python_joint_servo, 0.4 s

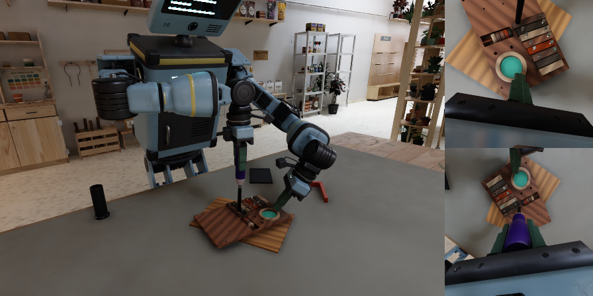R joints 106 18 -89 94 -95 89 6, 475 -33 196, 1 0 -100, 94 -34 0, 34. L joints 79 13 -62 50 86 -89 -100, 533 71 44, -34 -41 -84, -76 64 -1, 0. Torso joints 455. Base. Camera 1022 -445 472, -80 51 -31, 55 83 -3
right.servo_j([1.852, 0.306, -1.559, 1.637, -1.653, 1.559, 0.112])
right.gripper.move(0.034)
left.servo_j([1.371, 0.219, -1.089, 0.879, 1.507, -1.549, -1.751])
left.gripper.move(0.000)
torso.move(0.455)
base.move(0.000, 0.000, 0.000)

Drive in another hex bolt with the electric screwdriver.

right.servo_j([1.860, 0.307, -1.553, 1.638, -1.648, 1.565, 0.111])
right.gripper.move(0.020)
left.servo_j([1.366, 0.214, -1.098, 0.863, 1.496, -1.543, -1.756])
